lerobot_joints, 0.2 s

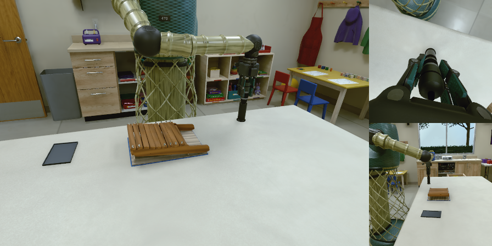R joints 68 -14 82 93 69 89 97, 408 400 157, 0 0 -100, -21 98 0, 35. Torso joints 812. Base. Camera 1463 5 517, -89 8 -45, 8 100 2
{"j1.pos": 68.1, "j2.pos": -13.6, "j3.pos": 82.2, "j4.pos": 93.4, "j5.pos": 68.8, "j6.pos": 89.4, "j7.pos": 96.6, "grip.pos": 31, "t1.pos": 811.8, "forward.pos": 0.0, "left.pos": 0.0, "turn_left.pos": 0.0}

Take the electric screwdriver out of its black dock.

{"j1.pos": 68.1, "j2.pos": -13.6, "j3.pos": 82.3, "j4.pos": 93.4, "j5.pos": 68.9, "j6.pos": 89.4, "j7.pos": 96.6, "grip.pos": 22, "t1.pos": 811.8, "forward.pos": 0.0, "left.pos": 0.0, "turn_left.pos": 0.0}
